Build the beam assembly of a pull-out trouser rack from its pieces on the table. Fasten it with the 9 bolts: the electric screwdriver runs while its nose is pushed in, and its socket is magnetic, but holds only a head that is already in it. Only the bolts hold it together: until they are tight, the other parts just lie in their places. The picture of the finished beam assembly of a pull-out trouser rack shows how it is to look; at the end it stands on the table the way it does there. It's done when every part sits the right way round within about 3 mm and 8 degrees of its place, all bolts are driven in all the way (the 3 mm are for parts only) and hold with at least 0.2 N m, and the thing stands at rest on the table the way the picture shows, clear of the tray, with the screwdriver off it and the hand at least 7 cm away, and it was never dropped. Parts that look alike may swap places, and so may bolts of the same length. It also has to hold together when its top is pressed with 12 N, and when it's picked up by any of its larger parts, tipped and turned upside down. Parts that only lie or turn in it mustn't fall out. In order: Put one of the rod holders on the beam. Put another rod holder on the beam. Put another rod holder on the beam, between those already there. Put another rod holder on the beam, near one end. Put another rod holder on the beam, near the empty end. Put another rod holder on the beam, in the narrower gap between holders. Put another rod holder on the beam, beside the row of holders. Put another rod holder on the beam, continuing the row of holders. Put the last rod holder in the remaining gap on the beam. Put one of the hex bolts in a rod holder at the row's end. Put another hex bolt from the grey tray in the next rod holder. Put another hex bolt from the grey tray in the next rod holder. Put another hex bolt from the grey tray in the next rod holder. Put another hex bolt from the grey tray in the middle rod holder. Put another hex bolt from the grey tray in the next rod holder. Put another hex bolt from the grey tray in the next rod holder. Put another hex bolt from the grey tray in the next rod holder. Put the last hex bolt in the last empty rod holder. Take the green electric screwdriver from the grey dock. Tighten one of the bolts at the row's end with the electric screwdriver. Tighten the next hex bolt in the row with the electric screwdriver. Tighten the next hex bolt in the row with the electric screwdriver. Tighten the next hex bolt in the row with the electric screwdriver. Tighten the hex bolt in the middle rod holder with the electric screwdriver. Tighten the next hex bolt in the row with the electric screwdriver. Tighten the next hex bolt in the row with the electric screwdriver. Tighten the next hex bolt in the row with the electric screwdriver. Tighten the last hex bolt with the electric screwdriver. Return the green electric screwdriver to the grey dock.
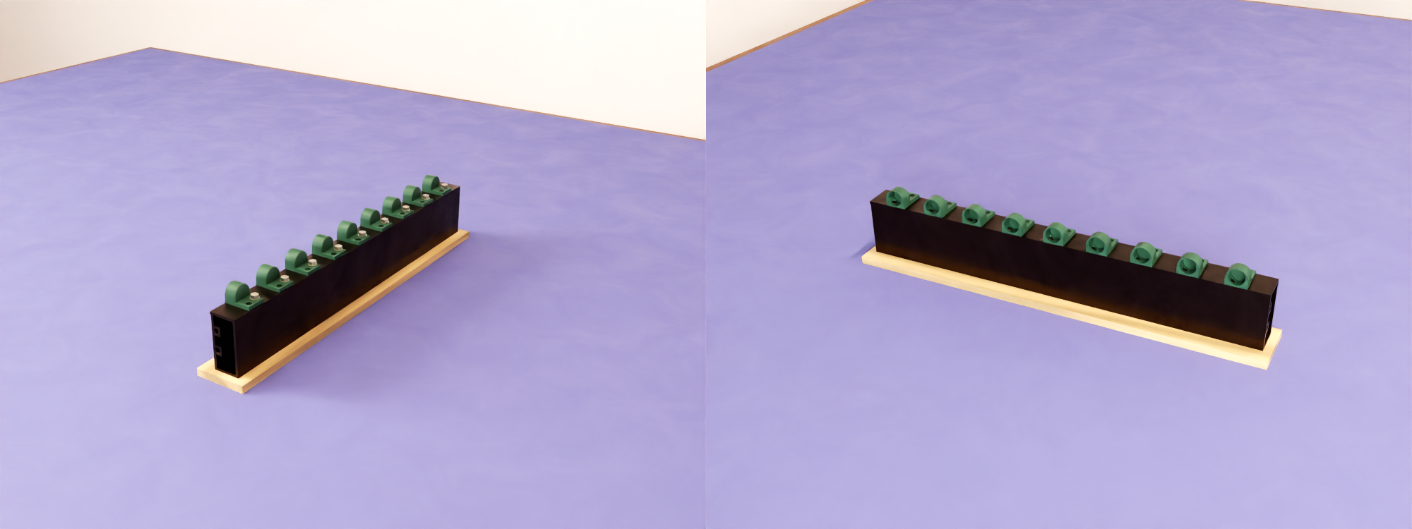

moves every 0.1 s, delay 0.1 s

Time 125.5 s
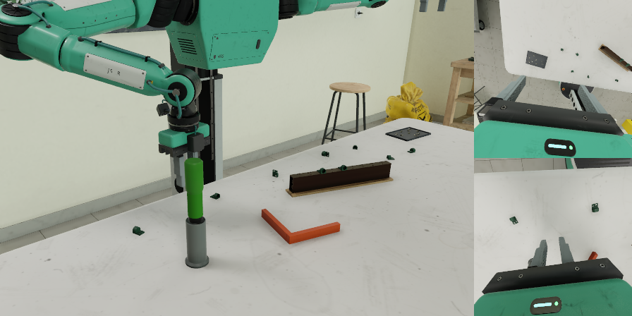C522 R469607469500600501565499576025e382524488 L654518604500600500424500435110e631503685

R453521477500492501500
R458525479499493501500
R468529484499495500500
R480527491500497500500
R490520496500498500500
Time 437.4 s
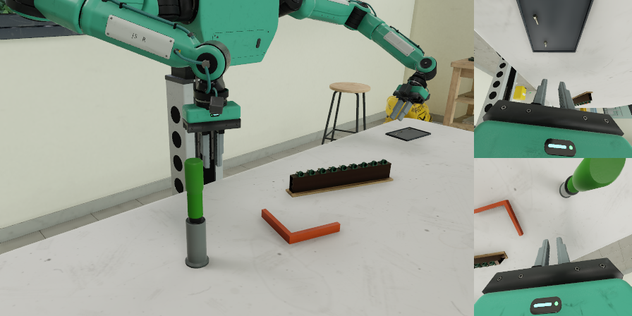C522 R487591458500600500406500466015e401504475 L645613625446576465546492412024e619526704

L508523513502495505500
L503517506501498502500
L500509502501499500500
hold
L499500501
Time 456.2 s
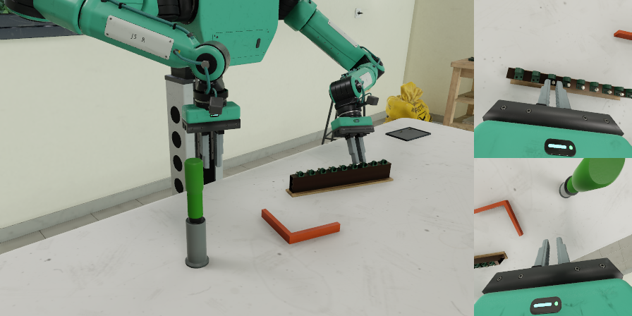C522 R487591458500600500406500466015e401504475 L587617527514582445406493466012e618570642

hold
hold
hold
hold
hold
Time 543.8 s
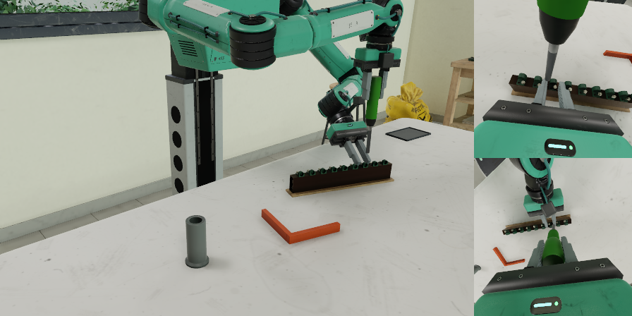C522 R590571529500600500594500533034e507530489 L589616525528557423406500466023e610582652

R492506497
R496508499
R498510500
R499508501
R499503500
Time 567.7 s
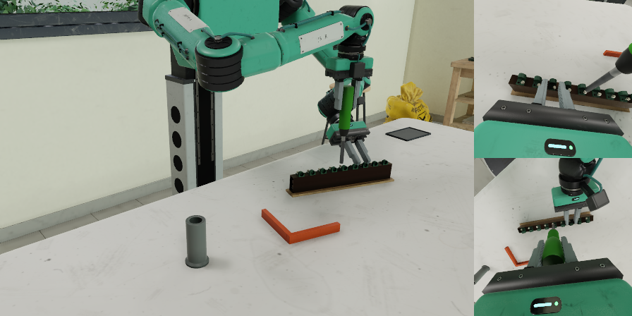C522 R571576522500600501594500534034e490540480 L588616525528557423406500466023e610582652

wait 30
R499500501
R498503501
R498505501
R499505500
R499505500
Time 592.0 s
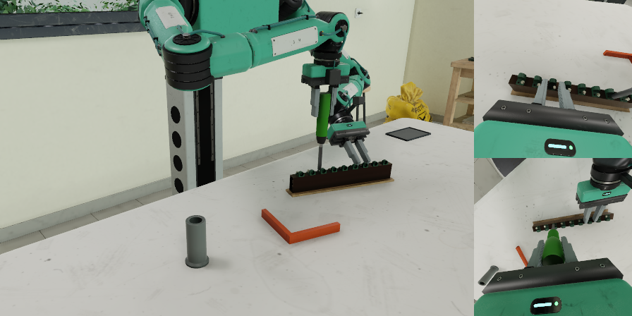C522 R555579517500600500594500534034e475538473 L588616525528557423406500466023e610582652

R499504500
hold
hold
R499504501
hold
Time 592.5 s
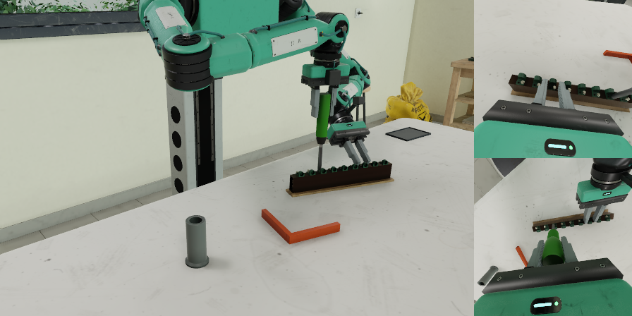C522 R555579517500600501594500534034e474538473 L588616525528557423406500466023e610582652

hold
hold
R499504500
hold
hold
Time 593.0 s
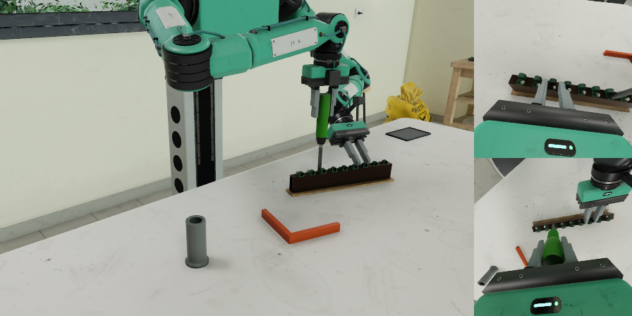C522 R555580517500600500594500534034e474539473 L588616525528557423406500466023e610582652

hold
R499504501
hold
R499504500
hold
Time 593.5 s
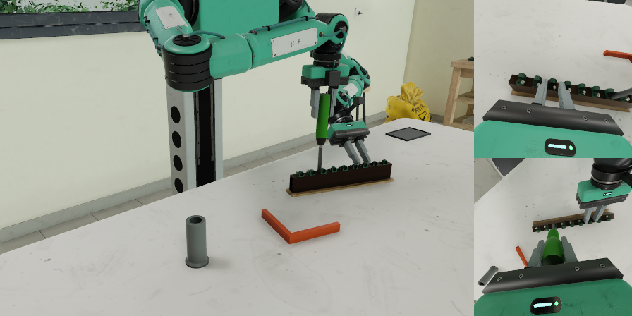C522 R555580517500600500594500534034e474539473 L588616525528557423406500466023e610582652

R499504500
hold
R499505501
hold
hold
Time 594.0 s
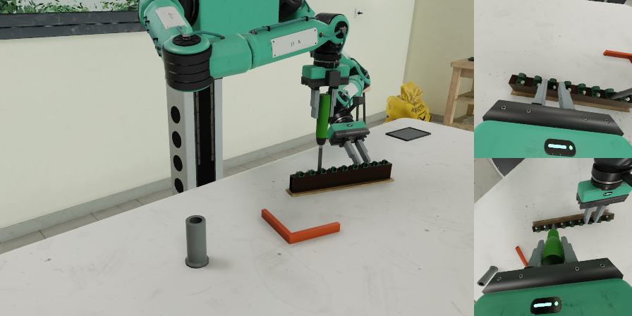C522 R555580517500600500594500534034e474539473 L588616525528557423406500466023e610582652

hold
R500504500
hold
hold
hold
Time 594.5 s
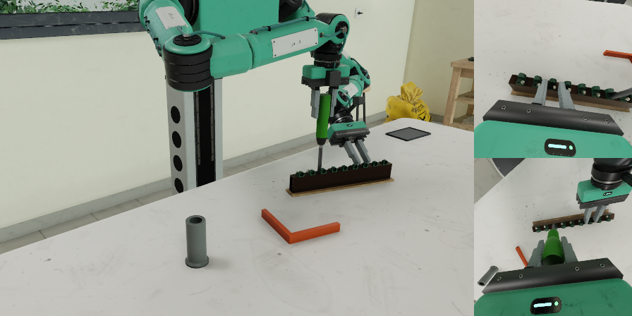C522 R555580517500600500594500534034e475539473 L588616525528557423406500466023e610582652

hold
R499498500
R499491500
R497489500
R495489499
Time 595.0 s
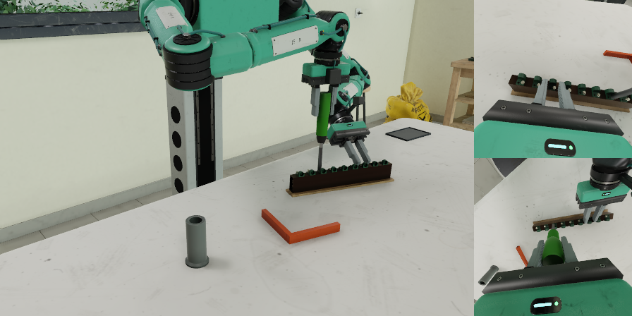C522 R555578517500600501594500534034e475538473 L588616525528557423406500466023e611582652

R490490498
R484493496
R482496495
R484499494
R490500497
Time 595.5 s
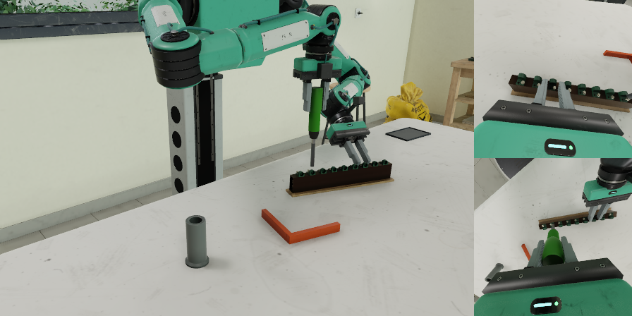C522 R549575515500600500594500534034e469537471 L588616525528557423406500466023e611582652

hold
hold
hold
hold
hold
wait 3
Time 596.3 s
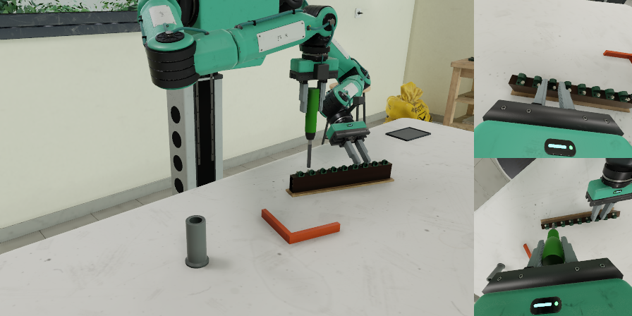C522 R547575514500600501594500534034e467537470 L588616525528557423406500466023e610582652

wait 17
R499500500
R499502500
R499504501
R499505501
R499505501
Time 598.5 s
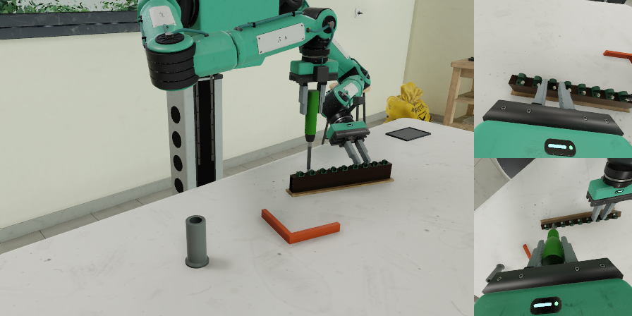C522 R547577514500600501594500534034e467538471 L588616525528557423406500466023e610582652

R499505500
R500506500
hold
hold
hold
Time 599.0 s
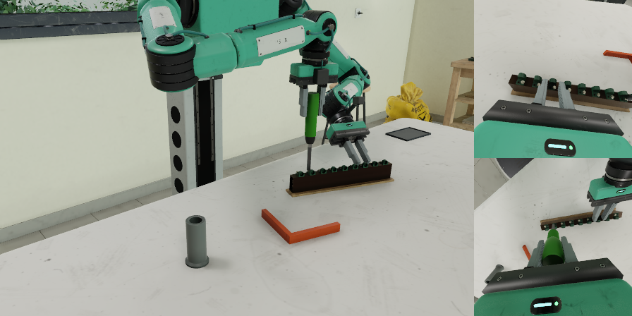C522 R547578514500600501594500534034e467538471 L588616525528557423406500466023e610582652

R499504500
hold
hold
R499504501
hold
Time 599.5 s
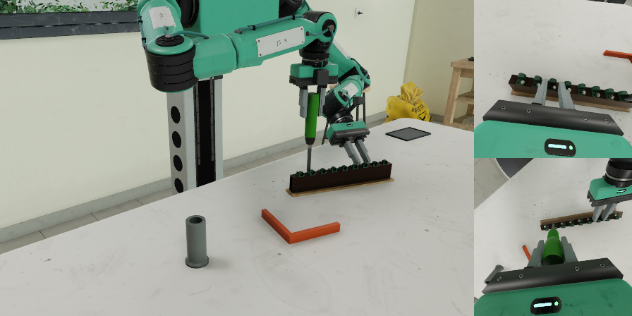C522 R547579514500600501594500534034e466539471 L588616525528557423406500466023e610582652

hold
R499503500
R499504500
hold
R499504500
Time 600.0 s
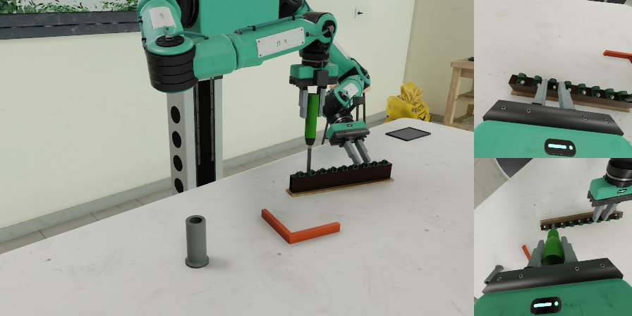C522 R547579514500600501594500534034e466539471 L588616525528557423406500466023e610582652

R499504500
hold
R499504500
hold
R499504501
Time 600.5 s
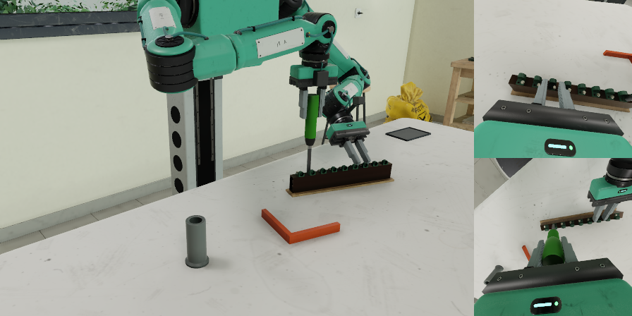C522 R547579514500600501594500534034e466539471 L588616525528557423406500466023e610582652

R499505501
hold
R499504500
hold
R499504500
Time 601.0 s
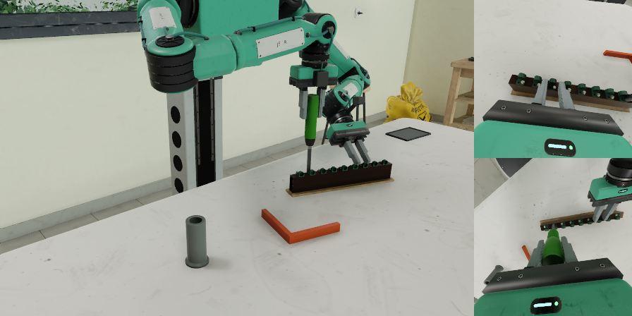C522 R547580514500600500594500534034e466539471 L588616525528557423406500466023e610582652

hold
R499504500
R499505500
hold
hold
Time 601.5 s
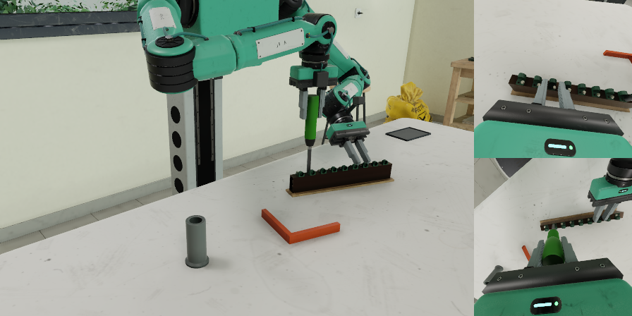C522 R547580514500600501594500534034e466539471 L588616525528557423406500466023e610582652

R499504500
hold
hold
hold
hold
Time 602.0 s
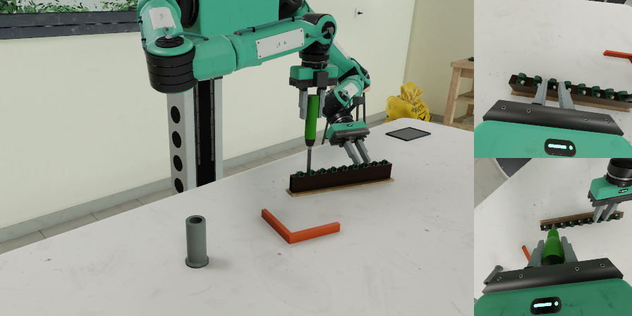C522 R547580514500600501594500534034e466539471 L588616525528557423406500466023e610582652

hold
R499503500
R499497500
R499490500
R497489500
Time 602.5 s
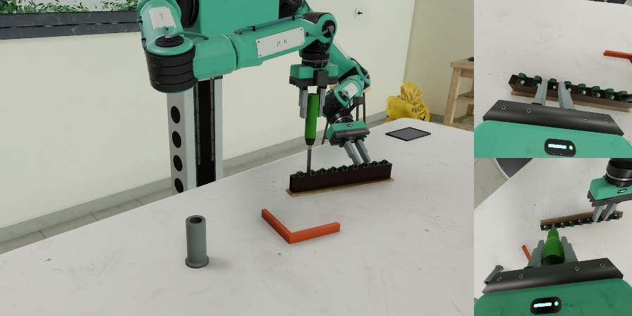C522 R547579514500600501594500534034e466539471 L588616525528557423406500466023e610582652

R494489499
R489491497
R485494495
R484497495
R485500496
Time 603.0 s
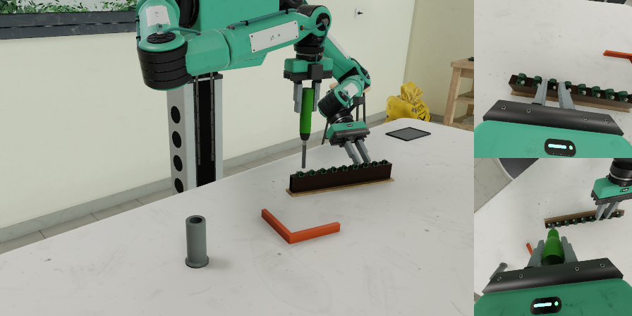C522 R543575512500600500594500534034e463537470 L588616525528557423406500466023e611582652

R491500498
hold
hold
hold
hold
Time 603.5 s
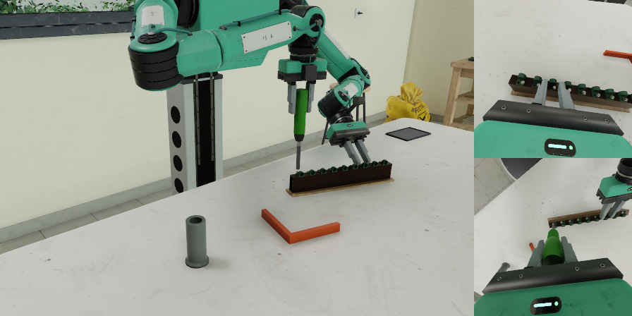C522 R540576511500600501594500534034e459537469 L588616525528557423406500466023e610582652

hold
hold
hold
hold
hold
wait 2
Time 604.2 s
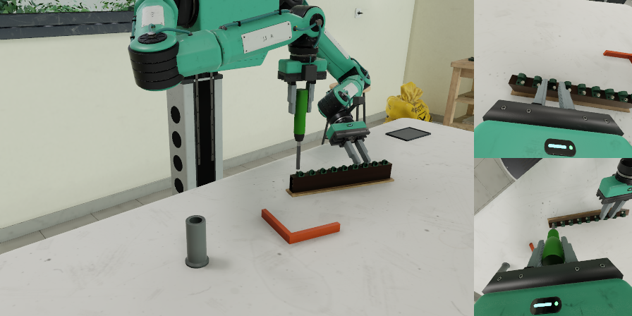C522 R540576511500600501594500534034e459537469 L588616525528557423406500466023e610582652

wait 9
R499500501
R499502501
R499504501
R499505501
R499505500
R499505500
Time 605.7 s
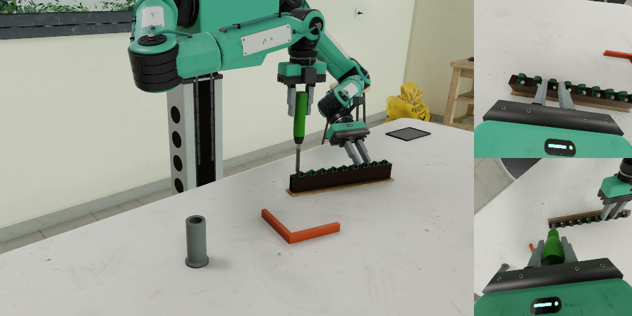C522 R540578512500600501594500534034e458538469 L588616525528557423406500466023e610582652

R499504500
hold
R500503500
hold
R499504500
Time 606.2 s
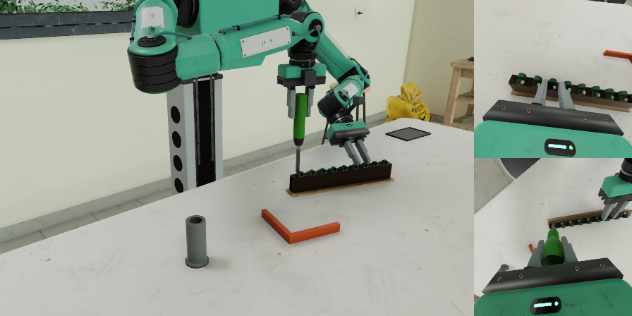C522 R540579511500600501594500534034e458539469 L588616525528557423406500466023e610582652

hold
hold
R499503501
R499504501
hold
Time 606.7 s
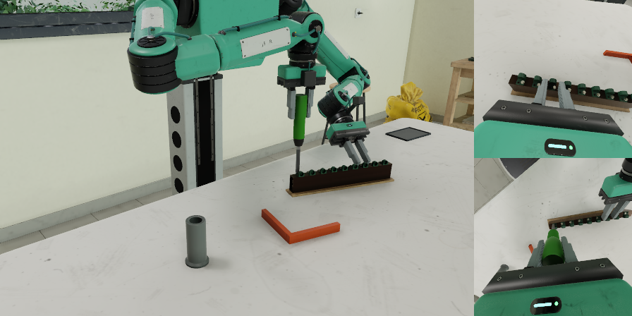C522 R540579511500600501594500534034e458539469 L588616525528557423406500466023e610582652

hold
hold
R499504500
hold
hold
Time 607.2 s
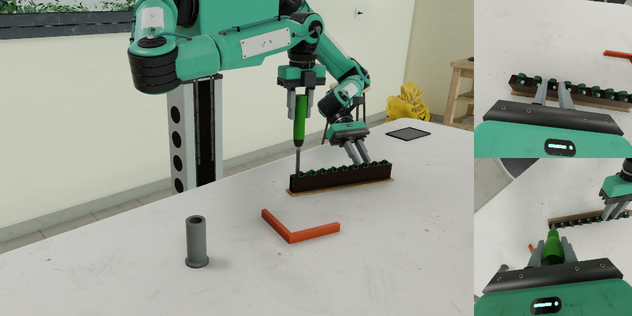C522 R540579512500600500594500534034e458539469 L588616525528557423406500466023e610582652

hold
R499504501
hold
hold
R499504500
